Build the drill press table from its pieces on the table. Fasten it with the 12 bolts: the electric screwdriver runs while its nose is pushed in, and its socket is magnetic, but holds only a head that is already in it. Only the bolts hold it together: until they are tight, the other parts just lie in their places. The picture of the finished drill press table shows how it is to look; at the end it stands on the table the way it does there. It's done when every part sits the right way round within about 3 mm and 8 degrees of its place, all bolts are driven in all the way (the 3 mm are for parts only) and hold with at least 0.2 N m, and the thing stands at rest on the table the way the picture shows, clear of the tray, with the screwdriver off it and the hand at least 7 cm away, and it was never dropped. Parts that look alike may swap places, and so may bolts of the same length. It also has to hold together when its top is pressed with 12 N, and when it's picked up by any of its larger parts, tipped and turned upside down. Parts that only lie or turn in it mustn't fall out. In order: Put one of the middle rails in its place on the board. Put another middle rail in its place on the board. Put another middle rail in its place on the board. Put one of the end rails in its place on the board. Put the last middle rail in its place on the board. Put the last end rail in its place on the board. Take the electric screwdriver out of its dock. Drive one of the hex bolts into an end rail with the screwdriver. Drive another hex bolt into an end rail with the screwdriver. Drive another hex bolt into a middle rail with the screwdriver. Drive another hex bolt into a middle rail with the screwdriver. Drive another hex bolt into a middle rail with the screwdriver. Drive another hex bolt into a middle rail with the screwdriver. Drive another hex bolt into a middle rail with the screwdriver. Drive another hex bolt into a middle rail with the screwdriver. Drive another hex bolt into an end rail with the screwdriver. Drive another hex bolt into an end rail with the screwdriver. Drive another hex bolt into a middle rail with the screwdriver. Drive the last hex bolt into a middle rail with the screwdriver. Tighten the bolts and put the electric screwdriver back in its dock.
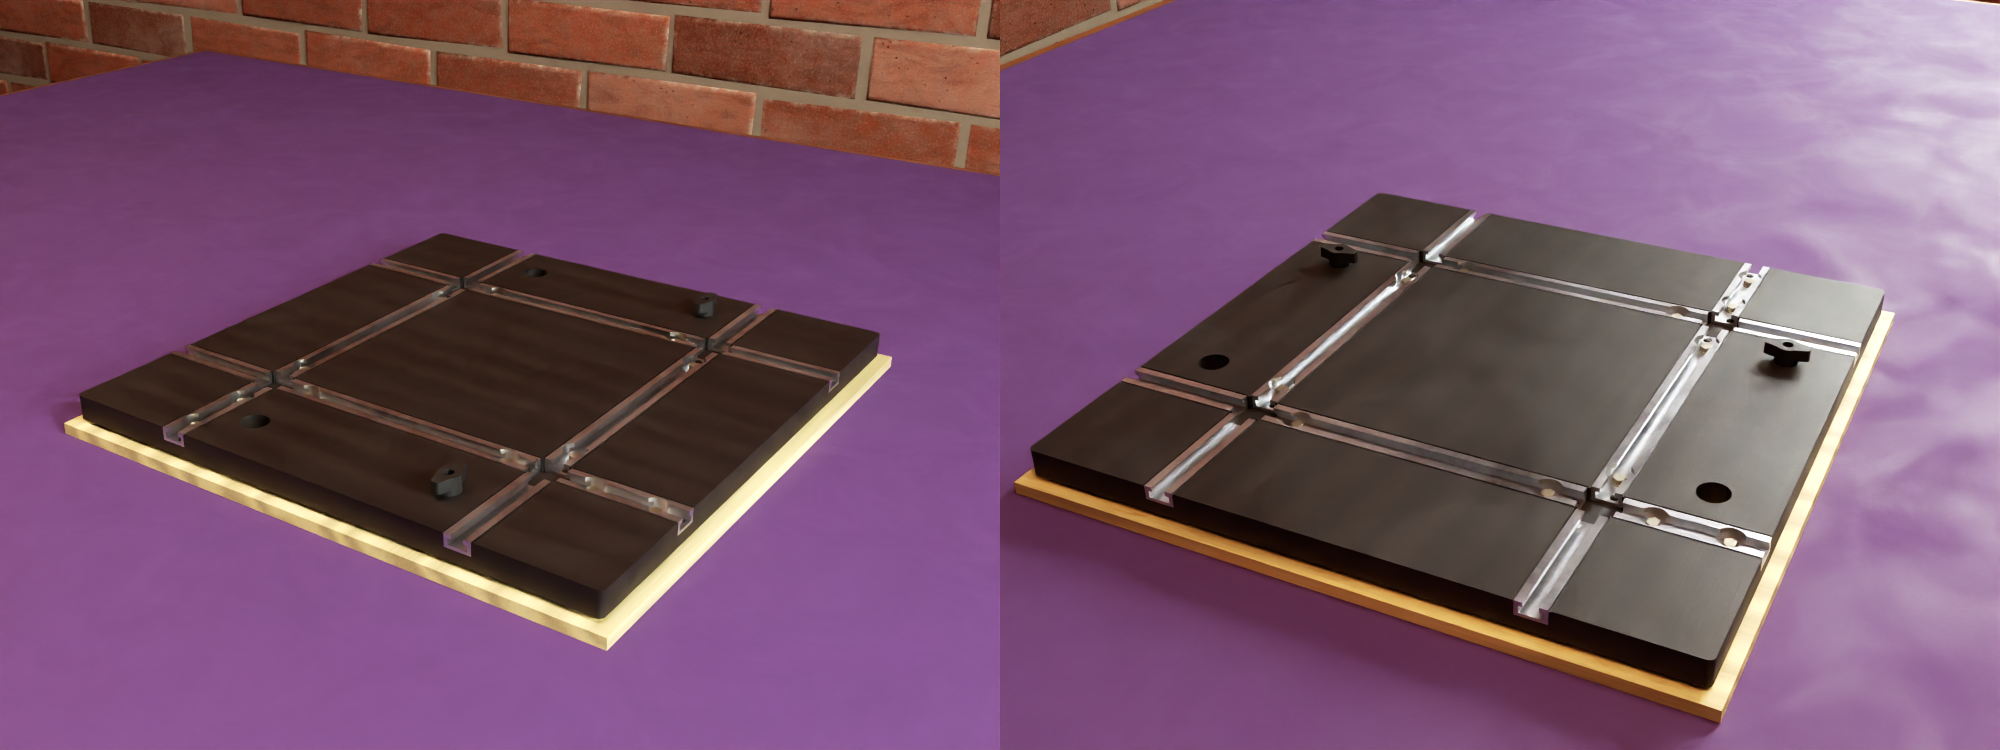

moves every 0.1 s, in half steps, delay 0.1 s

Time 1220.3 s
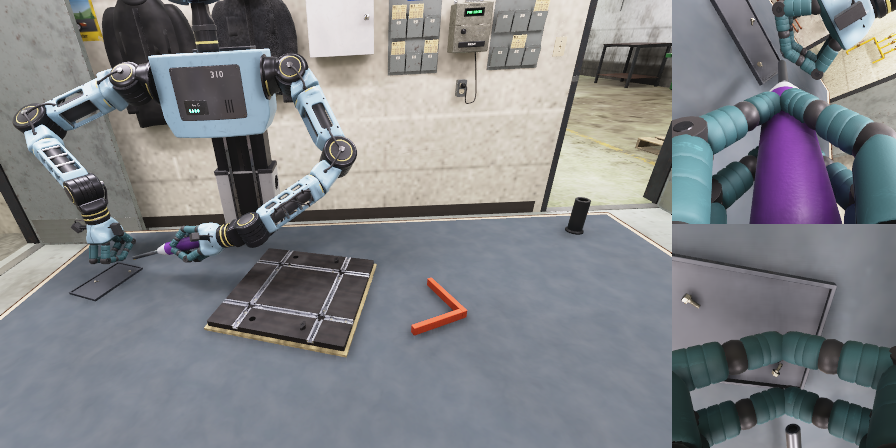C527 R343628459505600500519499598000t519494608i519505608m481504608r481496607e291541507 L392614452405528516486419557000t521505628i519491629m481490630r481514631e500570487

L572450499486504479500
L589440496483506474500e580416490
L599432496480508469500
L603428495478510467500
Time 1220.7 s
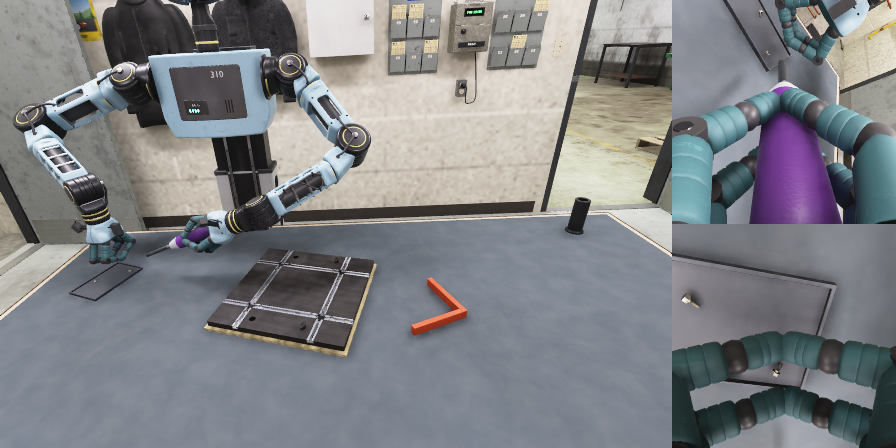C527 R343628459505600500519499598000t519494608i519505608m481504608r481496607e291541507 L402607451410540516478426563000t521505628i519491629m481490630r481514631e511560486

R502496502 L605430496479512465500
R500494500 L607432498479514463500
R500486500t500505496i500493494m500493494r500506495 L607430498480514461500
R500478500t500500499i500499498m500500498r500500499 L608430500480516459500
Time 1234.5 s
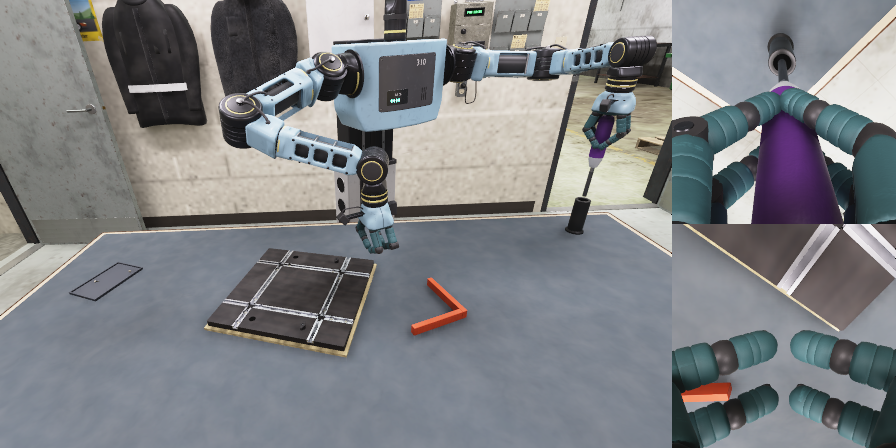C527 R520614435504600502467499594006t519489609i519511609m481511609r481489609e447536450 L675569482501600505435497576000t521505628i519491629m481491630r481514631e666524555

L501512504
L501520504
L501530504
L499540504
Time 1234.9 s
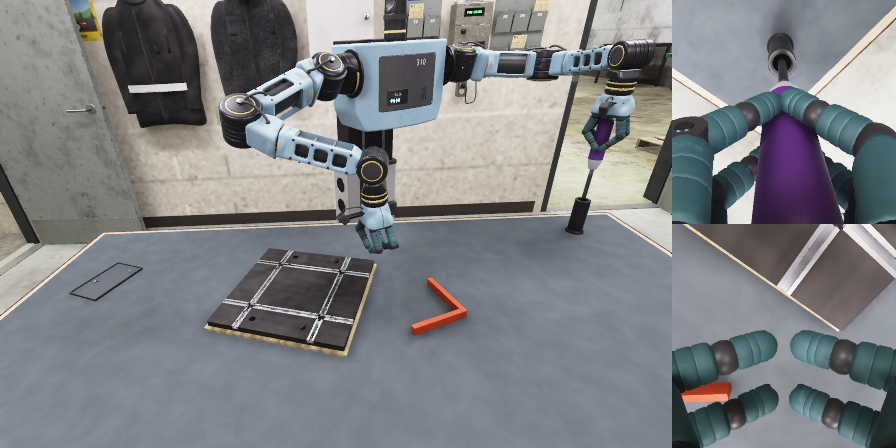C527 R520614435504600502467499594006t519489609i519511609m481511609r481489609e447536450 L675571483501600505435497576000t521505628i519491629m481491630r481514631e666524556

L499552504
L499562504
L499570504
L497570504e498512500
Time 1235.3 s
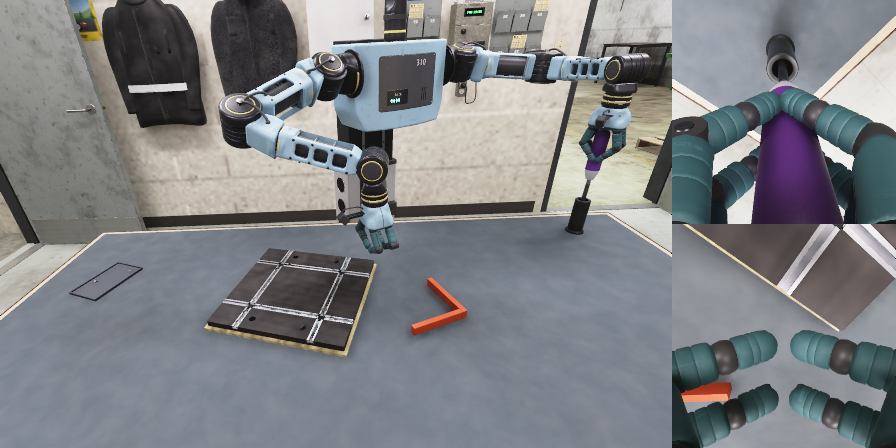C527 R520614435504600502467499594006t519489609i519511609m481511609r481489609e447536450 L675580483501600505435497576000t521505628i519491629m481491630r481514631e665527556

L497562504
L495550503
L496538501
L498528502
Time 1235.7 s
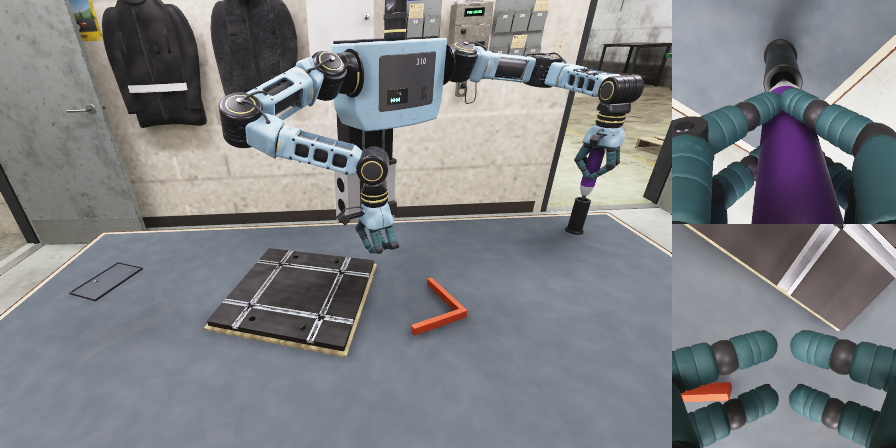C527 R520614435504600502467499594006t519489609i519511609m481511609r481489609e447535450 L675591483501600505435497576000t521505628i519491629m481491630r481514631e665529556

L498518502
L498510502
L498502502
hold
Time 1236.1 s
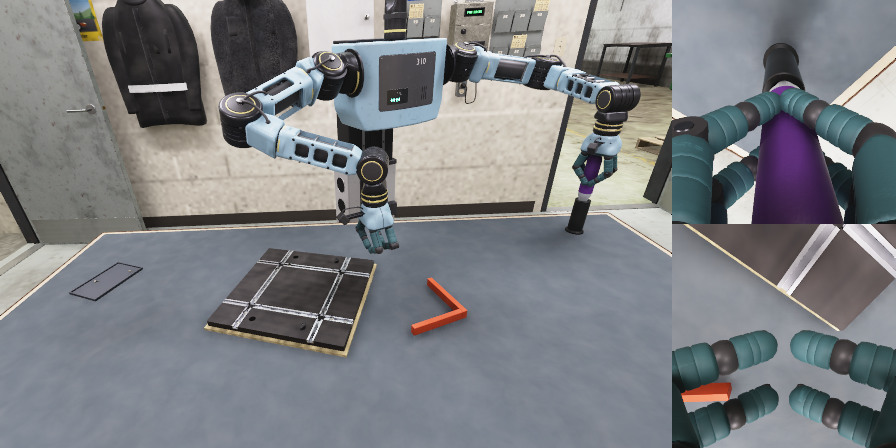C527 R520614435504600502467499594006t519489609i519511609m481511609r481489609e447535450 L675595483501600505435497576000t521505628i519491629m481491630r481514631e665530556

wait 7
L498498502
Lt498499499i500510495m500512493r500483492
Lt498515503i500491501m500492500r500503499
Lt498526504i500474503m500474502r500520501
Lt498531503i500470502m500471501r500524500
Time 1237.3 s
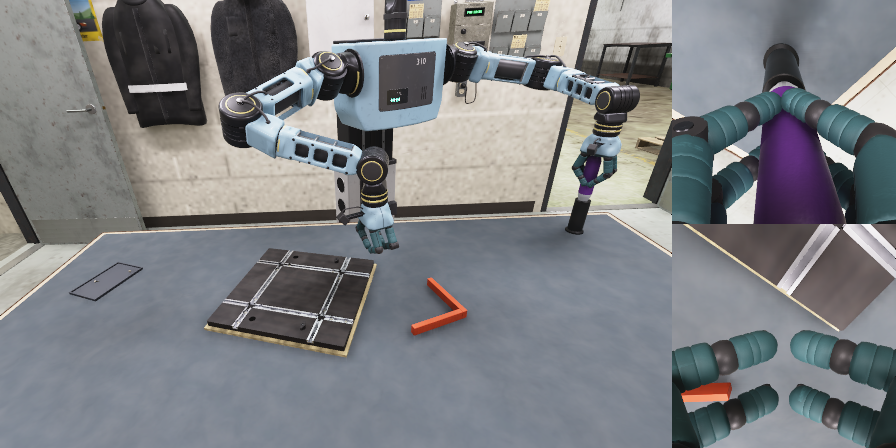C527 R520614435504600502467499594006t519489609i519511609m481511609r481489609e447535450 L675596483501600505435497576000t521507628i519491628m481490629r481515631e665530556

Lt497531501i500476501m500476501r500523499
Lt498516500i500489500m500489500r500514499
Lt499503500r500504500
Lt500497500r500499500
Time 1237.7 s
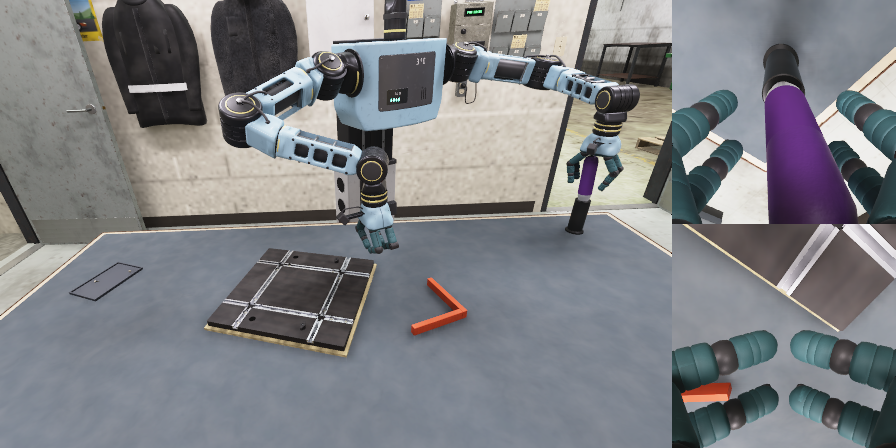C527 R520614435504600502467499594006t519489609i519511609m481511609r481489609e447535450 L675596483501600505435497576062t519541631i519463631m481463631r481539631e665530556

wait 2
Lr500499500
hold
L500494502
L500488502
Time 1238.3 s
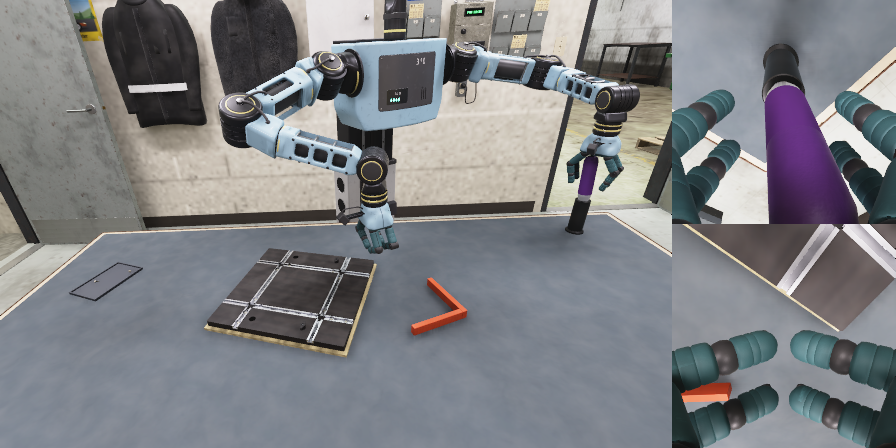C527 R520614435504600502467499594006t519489609i519511609m481511609r481489609e447535450 L675596483501600505435497576060t519538631i519462631m481462631r481539631e665530556

L498484502
L498482502
hold
hold
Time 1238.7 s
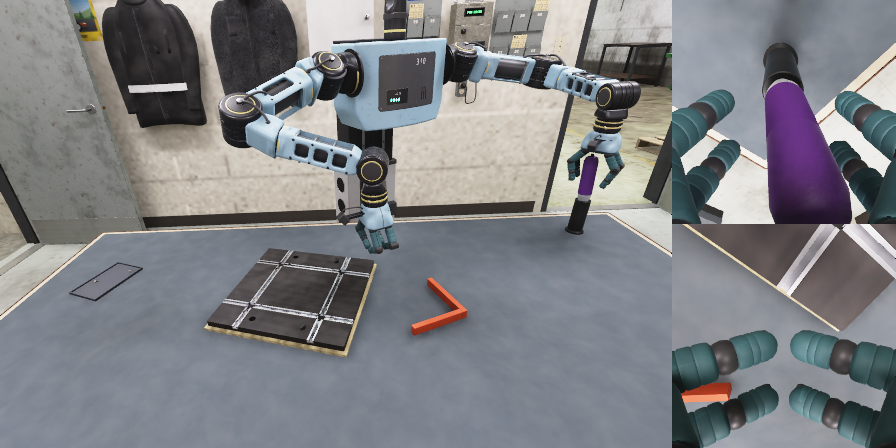C527 R520614435504600502467499594006t519489609i519511609m481511609r481489609e447535450 L675593483501600505435497576060t519538631i519462631m481462631r481539631e665530556

L500496502
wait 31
Lt500499500i500501500m500501500r500499500
L497500504496500497500t500495500i500505500m500505500r500495500
L496502507491500494500
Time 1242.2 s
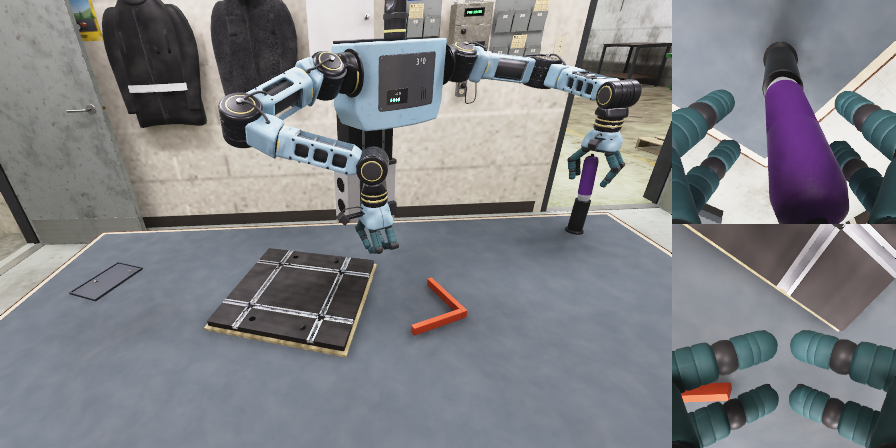C527 R520614435504600502467499594006t519489609i519511609m481511609r481489609e447535450 L675593483501600505435497576060t519538631i519462631m481462631r481538631e665529556

L494504509487500493500t500497500i500505500m500505500r500495500
L494506511483500492500t500491499i500513498m500513498r500486498
L494504509485500495500t500486497i500521495m500521495r500479495
Lt500501500i500498500m500498500r500502500
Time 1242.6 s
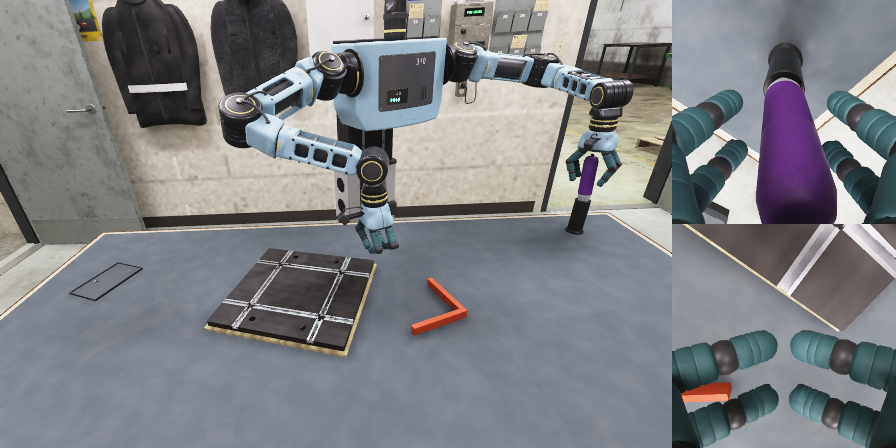C527 R520614435504600502467499594006t519489609i519511609m481511609r481489609e447535450 L675594484505600499435504576047t519532631i519469631m481469631r481531631e665529561

hold
L498500502t500508502
hold
hold
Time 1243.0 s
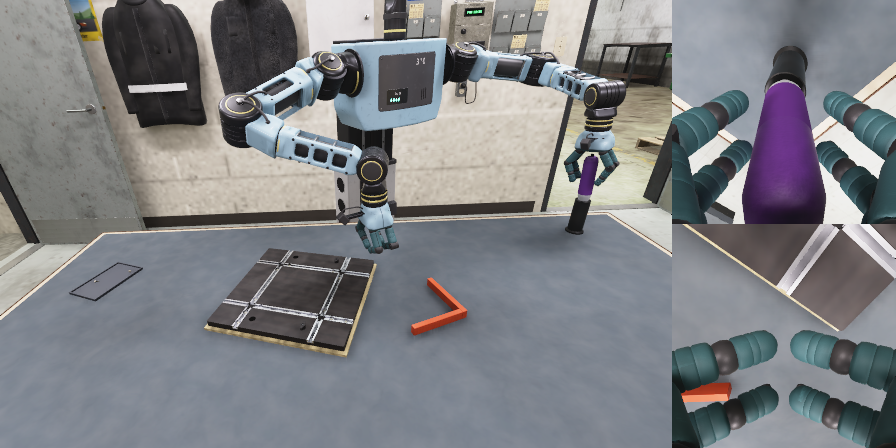C527 R520614435504600502467499594006t519489609i519511609m481511609r481489609e447535450 L674594484506600495435508576047t519532631i519469631m481469631r481531630e665528563

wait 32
L500500502t500499500i500501500m500501500r500499500
L500502502t500494499i500508499m500508499r500492499
L502504502t500488498i500517497m500517497r500483497
L500506502t500483496i500526493m500526493r500475494
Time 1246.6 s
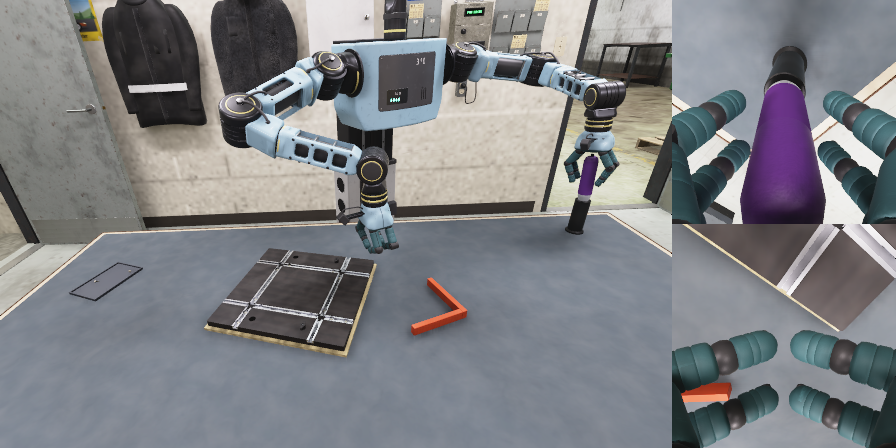C527 R520614435504600502467499594006t519489609i519511609m481511609r481489609e447535450 L674594484506600495435508576042t519530631i519471631m481471631r481529630e665528563

L500508502t500503501i500496501m500496501r500504501
L500508502
L500508502t500510502i500483503m500484503r500516503
L500508500i500492501m500492501r500507501
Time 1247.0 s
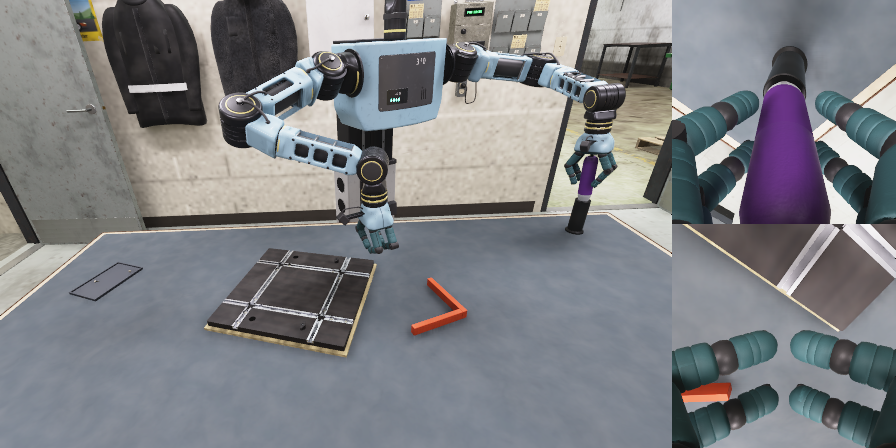C527 R520614435504600502467499594006t519489609i519511609m481511609r481489609e447535450 L674596484506600495435508576037t519528631i519475631m481475631r481526630e665528563

L498508500i500497500m500497500
L498508502500502500500
L498508502
L500508502
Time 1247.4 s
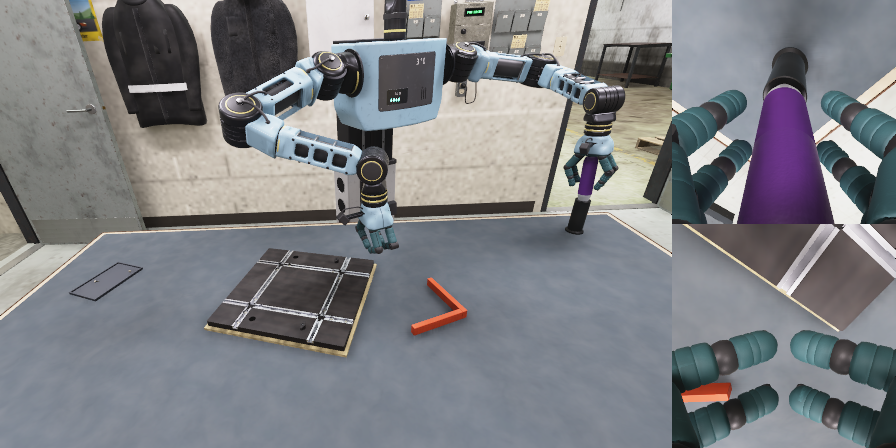C527 R520614435504600502467499594006t519489609i519511609m481511609r481489609e447535450 L674597484506600495435508576044t519530631i519470631m481470631r481530631e665529563

L502508502
L500498502
hold
hold
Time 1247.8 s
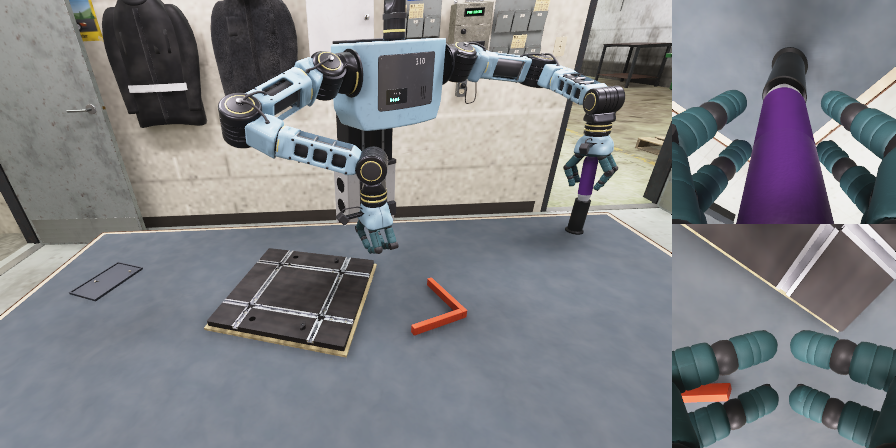C527 R520614435504600502467499594006t519489609i519511609m481511609r481489609e447535450 L674597484506600495436508576044t519530631i519470631m481470631r481530631e665529563

hold
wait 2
Lt500495500i500505500m500505500r500495500
hold
Lt500495500i500505500m500505500
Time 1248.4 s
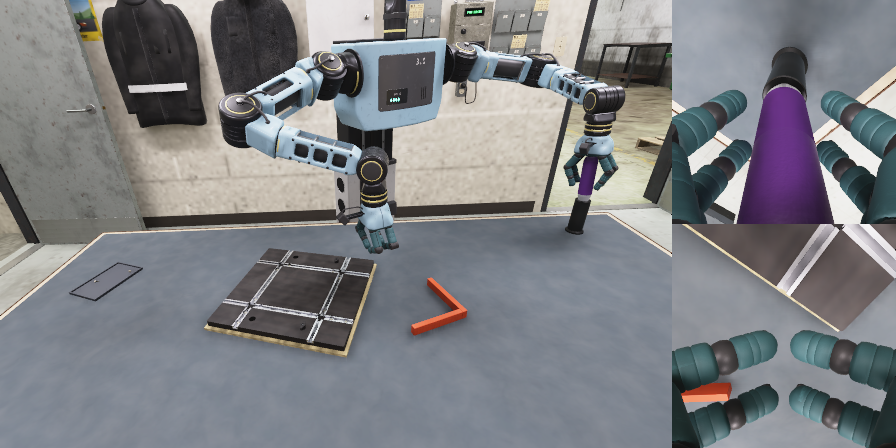C527 R520614435504600502467499594006t519489609i519511609m481511609r481489609e447535450 L674597484506600495436508576043t519529631i519470631m481471631r481529631e665529563

Lt500495500i500505500m500505500r500495500
Lt500496500i500505500m500505500r500495500
Li500503499m500503499r500497499
Lt500493498i500511497m500511497r500489497
